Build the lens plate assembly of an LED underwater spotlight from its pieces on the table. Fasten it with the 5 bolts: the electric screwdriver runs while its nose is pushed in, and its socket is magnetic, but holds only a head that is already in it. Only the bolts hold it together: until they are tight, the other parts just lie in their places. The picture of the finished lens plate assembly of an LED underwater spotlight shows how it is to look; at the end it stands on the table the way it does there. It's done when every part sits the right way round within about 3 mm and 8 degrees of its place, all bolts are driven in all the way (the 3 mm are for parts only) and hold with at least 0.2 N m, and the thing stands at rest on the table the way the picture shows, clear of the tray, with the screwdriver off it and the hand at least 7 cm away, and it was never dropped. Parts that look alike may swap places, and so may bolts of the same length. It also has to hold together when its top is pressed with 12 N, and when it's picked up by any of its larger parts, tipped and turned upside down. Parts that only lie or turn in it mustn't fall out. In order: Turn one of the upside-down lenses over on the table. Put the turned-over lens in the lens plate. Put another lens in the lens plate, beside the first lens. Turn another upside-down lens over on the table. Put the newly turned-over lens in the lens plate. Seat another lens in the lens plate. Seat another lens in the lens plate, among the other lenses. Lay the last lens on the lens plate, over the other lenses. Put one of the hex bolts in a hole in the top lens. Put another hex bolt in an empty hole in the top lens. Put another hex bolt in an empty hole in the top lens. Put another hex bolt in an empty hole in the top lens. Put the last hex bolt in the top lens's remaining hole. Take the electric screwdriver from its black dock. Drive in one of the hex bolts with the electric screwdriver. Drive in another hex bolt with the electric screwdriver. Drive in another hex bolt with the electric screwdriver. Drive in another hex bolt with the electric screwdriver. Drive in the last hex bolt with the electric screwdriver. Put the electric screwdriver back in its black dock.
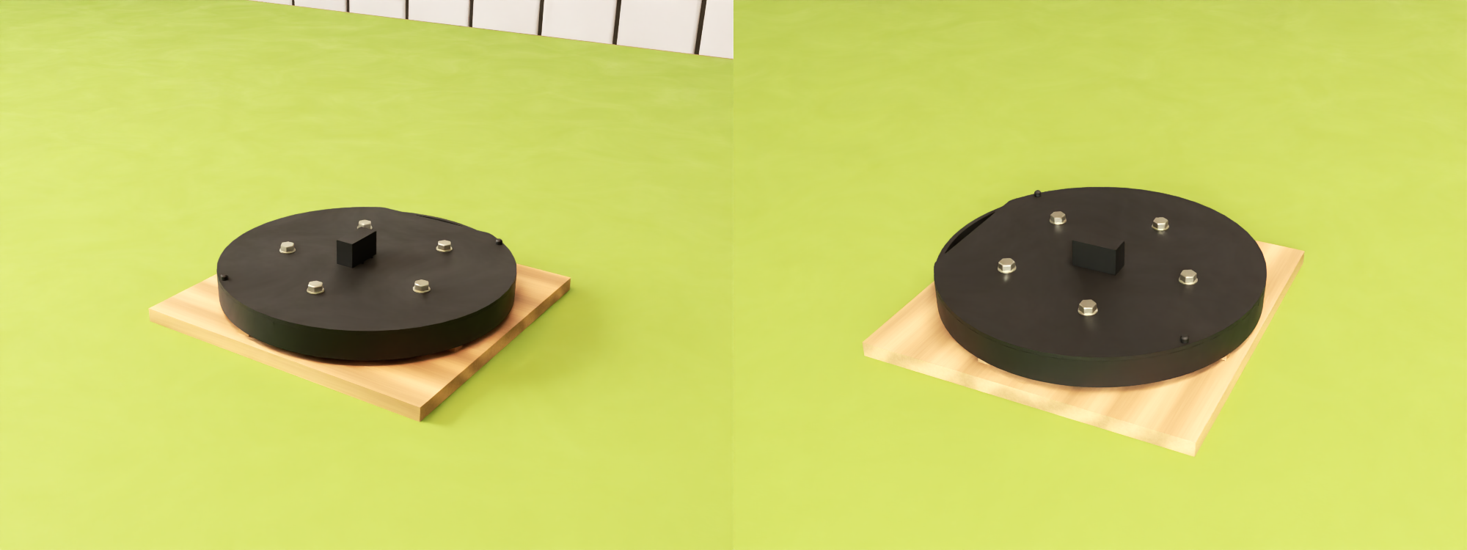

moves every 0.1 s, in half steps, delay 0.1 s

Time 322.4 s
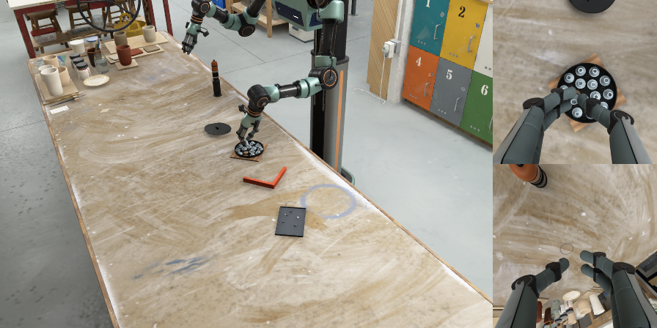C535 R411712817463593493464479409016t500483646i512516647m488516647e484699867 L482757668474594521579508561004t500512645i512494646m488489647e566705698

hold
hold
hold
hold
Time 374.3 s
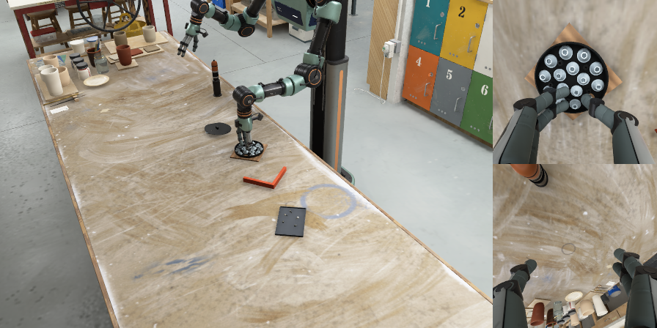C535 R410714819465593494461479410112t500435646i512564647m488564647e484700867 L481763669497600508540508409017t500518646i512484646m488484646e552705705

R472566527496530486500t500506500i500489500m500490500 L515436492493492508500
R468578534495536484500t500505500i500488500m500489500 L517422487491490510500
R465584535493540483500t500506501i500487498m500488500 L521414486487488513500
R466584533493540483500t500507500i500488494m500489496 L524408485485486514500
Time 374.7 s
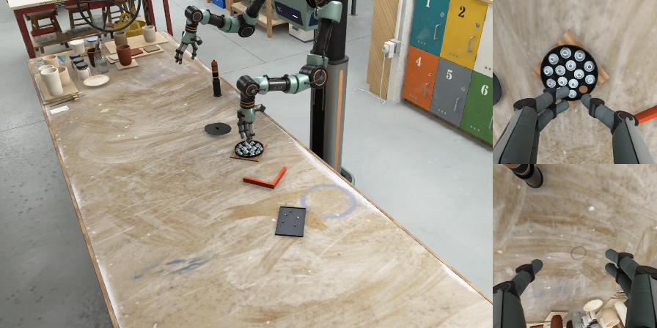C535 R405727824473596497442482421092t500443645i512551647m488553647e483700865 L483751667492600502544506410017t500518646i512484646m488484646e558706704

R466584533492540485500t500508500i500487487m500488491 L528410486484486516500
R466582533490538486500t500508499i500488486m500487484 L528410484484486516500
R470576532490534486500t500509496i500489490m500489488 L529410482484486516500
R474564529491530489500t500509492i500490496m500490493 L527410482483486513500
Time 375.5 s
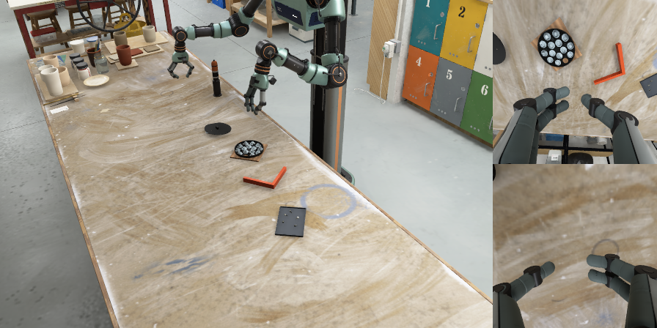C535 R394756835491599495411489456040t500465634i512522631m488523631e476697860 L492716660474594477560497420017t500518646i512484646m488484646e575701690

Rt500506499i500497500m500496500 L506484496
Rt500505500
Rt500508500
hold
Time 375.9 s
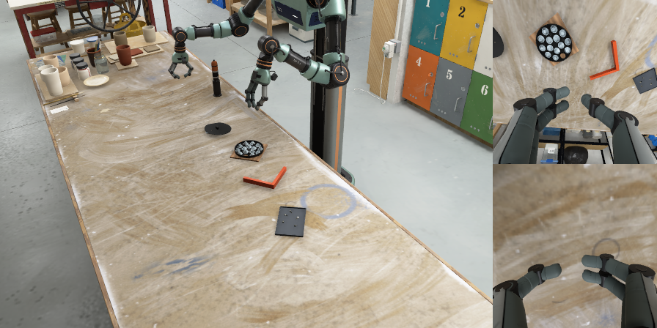C535 R394757835490599494410489457025t500474630i512517630m488517631e476697860 L493712658473593474562496422017t500518646i512484646m488484646e576699688

Rt500506500
Rt500500499m500499500
Rt500502498i500497499m500497499
Rt500505497i500494498m500494498
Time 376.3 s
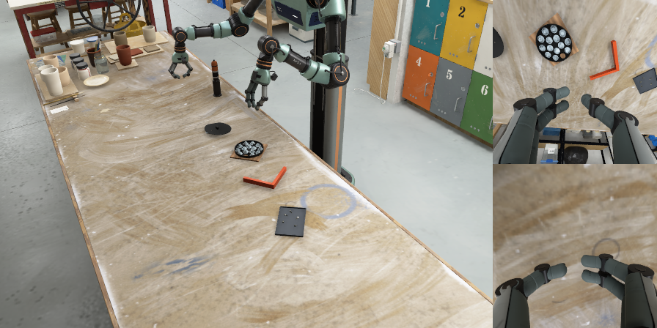C535 R394757835490599495410489457018t500481630i512516630m488516631e476697860 L493712658473593474562496422017t500518646i512484646m488484646e576699688

Rt500507497m500494497
Rt500501502i500502501m500502501 B500503500
B500510500
B501520500
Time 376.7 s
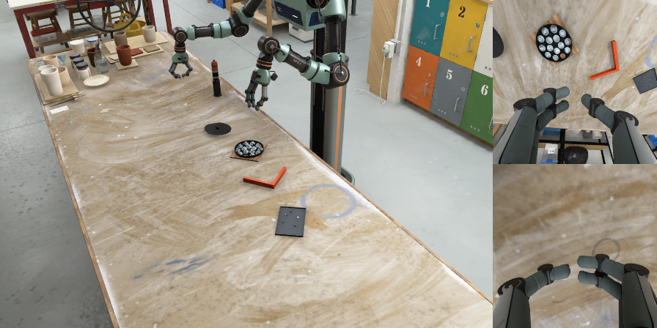C535 R394757835490599494410489457009t500486627i512512629m488511629e476697860 L493712658473593474562496422017t500518646i512484646m488484646e576699688

B501529501
Rm500501500 B502537501
B502545501
R503496499 B502552501
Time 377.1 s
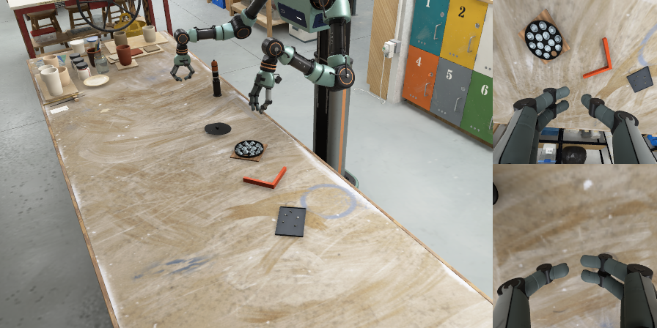C535 R398757825491599494410489457015t500483630i512515630m488516631e480697850 L498712648473593474562496422017t500518646i512484646m488484646e581699678

B502558502
B502563502
B503567501
B503570501
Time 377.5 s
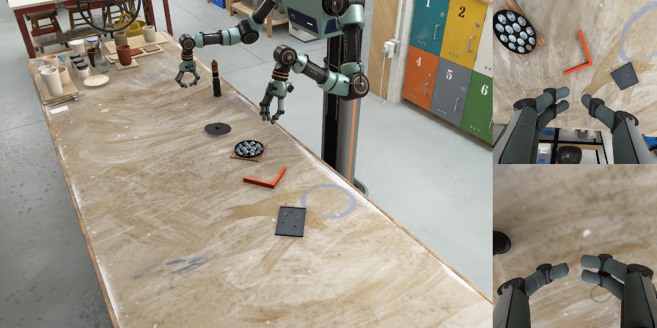C535 R408757803491599494411489456015t500483630i512516630m488516631e490697828 L509712627473593474562496422017t500518646i512484646m488484646e591699657

B503573502
B503574502
B503573502
B503573502
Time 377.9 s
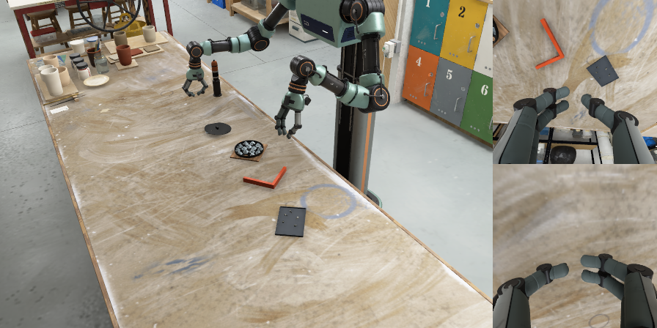C535 R420757775490599495411489456015t500483630i512516630m488516631e502697801 L522712599473593474563496422017t500518646i512484646m488484646e604699630

B503570502
B502564501
B502561501
B502555501
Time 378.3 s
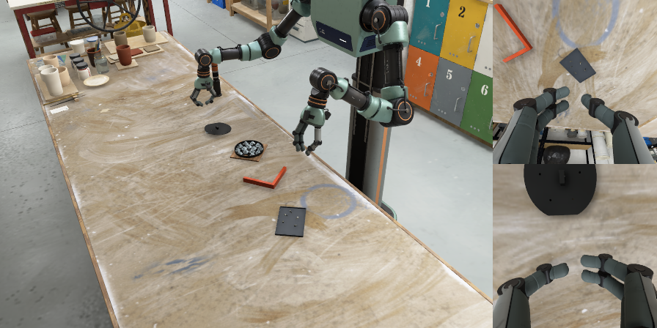C535 R433756748490599495411489456015t500483630i512516630m488516631e515697775 L535712573473593474563497422017t500518646i512484646m488484646e617699604

B502549502
B502540501
B501532501
B501524500
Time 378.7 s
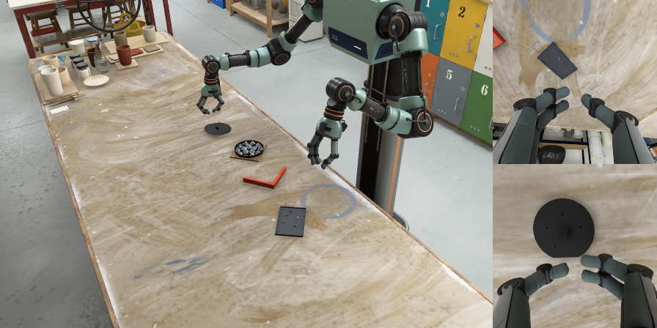C535 R442756728490599495411489455015t500483630i512516630m488516631e523697756 L545713553473593474563497423017t500518646i512484646m488484646e627699586

B500514500
B501506500
hold
hold
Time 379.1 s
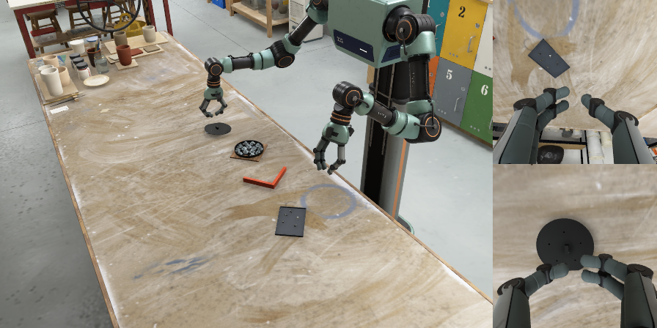C535 R445756722490599495411489455015t500483630i512516630m488516631e526697750 L548712547473593474563497423017t500518646i512484646m488484646e630699579

hold
hold
hold
hold
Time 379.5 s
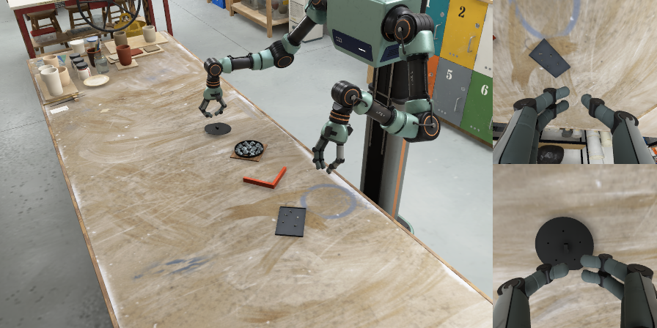C535 R444757723491599494411489455015t500483630i512516630m488516631e526697750 L548712548474593474563496423017t500518646i512484646m488484646e630699579

hold
hold
hold
hold
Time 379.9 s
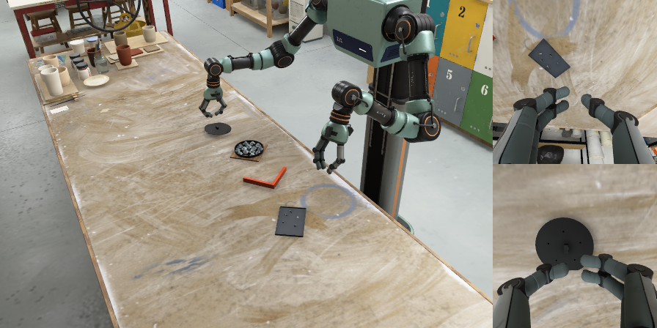C535 R445757723491599494411489455015t500483630i512516630m488516631e526697750 L548712548474593474563496423017t500518646i512484646m488484646e630699579

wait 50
R504504499
R509514499
R513530498500502500500
R517544500500504500500
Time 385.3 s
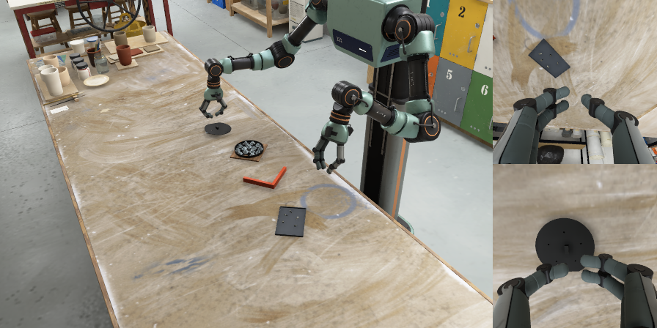C535 R445758722491599494411489455015t500483630i512516630m488516631e527697749 L548712548474593474563496423017t500518646i512484646m488484646e630699579

R516550502
R512546502
R508536501500502500500
R504526501
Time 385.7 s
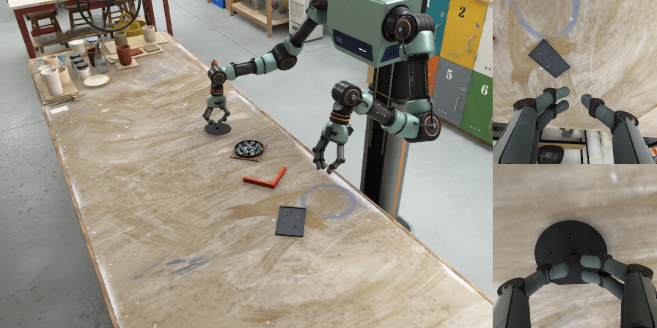C535 R448768722491599495410489457015t500483630i512516630m488516631e529699748 L548712548474593474563496423017t500518646i512484646m488484646e630699579

R500518500
R498514499
R499508497
R501504498
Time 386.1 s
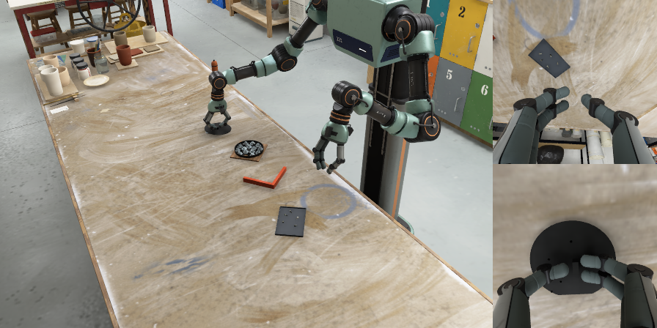C535 R448773722491599495410490458015t500483630i512516630m488516631e529700746 L548712548474593474563496423017t500518646i512484646m488484646e630699579

hold
hold
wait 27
R499498502
hold
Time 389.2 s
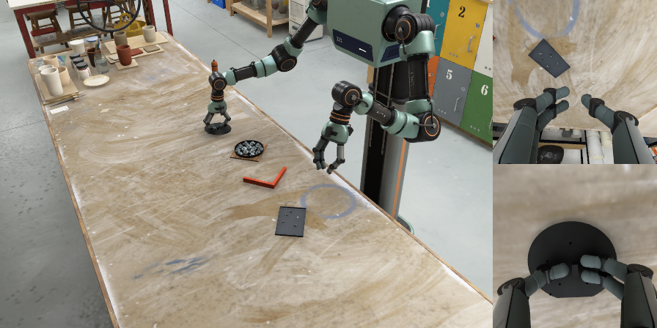C535 R448773722491599495410489458015t500483630i512516630m488516631e529700745 L548712548474593474563496423017t500518646i512484646m488484646e630699579

R499498502
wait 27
Rt500503500i500498500m500497500
Rt500505500i500495500m500495500
Rt500505500m500495500
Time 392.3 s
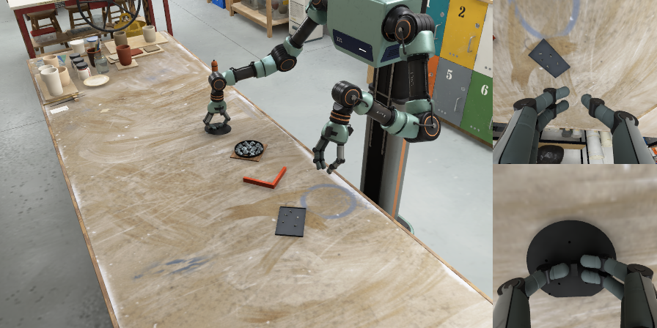C535 R447774722491599495410489458014t500484630i512515630m488515631e528700745 L548712548474593474563496423017t500518646i512484646m488484646e630699579

Rt500504500i500495500m500495500
Rt500504500i500495500m500495500
Rt500499500i500498500m500499500
Rt500500498i500499499m500499499
Rt500501497m500499498
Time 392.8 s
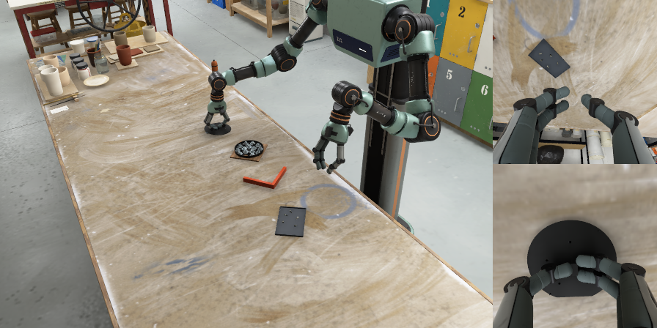C535 R447773722491599495410489458004t500488631i512510631m488510631e528699745 L548712548474593474563496423017t500518646i512484646m488484646e630699579

Rt500504498i500498499m500497499
Rt500503499m500498499
hold
hold
